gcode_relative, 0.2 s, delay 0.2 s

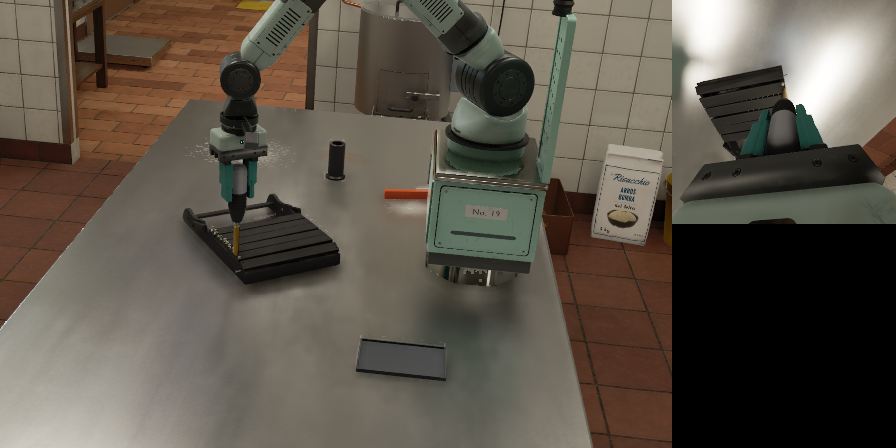R 457 143 173, 0 1 -100, 81 59 1, 34. Camera 143 1740 874, 7 -90 -42, -99 -11 6

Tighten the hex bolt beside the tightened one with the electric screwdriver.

G91 G1 X0.0 Y0.0 Z0.0 A0.0 B0.0 C0.0 S0.0
